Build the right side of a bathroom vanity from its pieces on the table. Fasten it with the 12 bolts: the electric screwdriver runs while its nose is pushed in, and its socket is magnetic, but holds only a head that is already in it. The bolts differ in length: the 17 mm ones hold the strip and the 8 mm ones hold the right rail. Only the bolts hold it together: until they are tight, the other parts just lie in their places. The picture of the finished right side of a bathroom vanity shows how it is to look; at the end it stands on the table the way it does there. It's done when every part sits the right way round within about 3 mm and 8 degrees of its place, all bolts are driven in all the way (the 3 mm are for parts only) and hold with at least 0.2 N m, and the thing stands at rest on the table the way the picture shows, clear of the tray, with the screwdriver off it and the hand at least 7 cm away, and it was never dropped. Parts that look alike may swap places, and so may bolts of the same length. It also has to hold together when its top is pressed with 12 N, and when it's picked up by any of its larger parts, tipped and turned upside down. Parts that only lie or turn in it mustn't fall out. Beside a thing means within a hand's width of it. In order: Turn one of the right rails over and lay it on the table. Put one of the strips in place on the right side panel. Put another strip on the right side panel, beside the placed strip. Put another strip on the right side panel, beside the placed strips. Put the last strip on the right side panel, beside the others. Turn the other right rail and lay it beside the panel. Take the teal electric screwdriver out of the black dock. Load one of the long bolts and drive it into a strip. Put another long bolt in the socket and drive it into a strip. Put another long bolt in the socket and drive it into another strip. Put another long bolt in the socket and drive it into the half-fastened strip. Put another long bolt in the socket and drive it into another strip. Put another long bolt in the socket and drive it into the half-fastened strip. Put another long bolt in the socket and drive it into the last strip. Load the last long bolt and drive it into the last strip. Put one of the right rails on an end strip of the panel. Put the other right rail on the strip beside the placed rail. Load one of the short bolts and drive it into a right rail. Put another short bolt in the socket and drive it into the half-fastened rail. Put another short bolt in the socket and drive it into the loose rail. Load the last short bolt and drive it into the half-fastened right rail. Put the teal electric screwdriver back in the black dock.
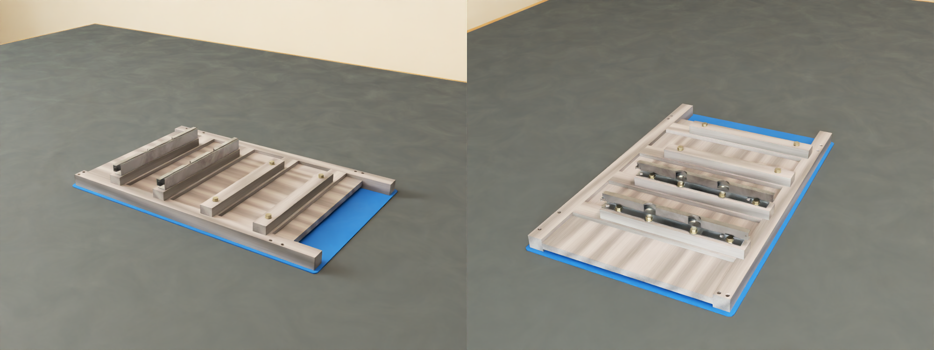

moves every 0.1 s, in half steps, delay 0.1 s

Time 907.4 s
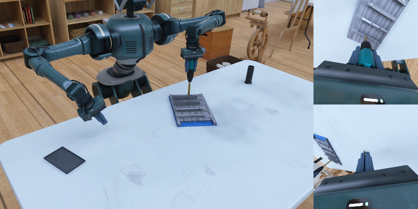C530 R446684522543585531421552468002e366622552 L547660613501600499405500469033e589604675

R546494533487472478500 L500508500
R546494533487472478500
R546494533487472478500
R547494532487472478500
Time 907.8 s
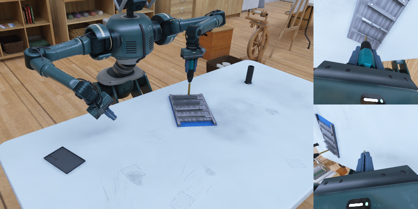C530 R456683529550580533440559447002e367622551 L547660613501600499405500470033e589604675

R546494530485472479500
R545496531484474477500
R546498533484474477500
R546498533484474477500e515496486
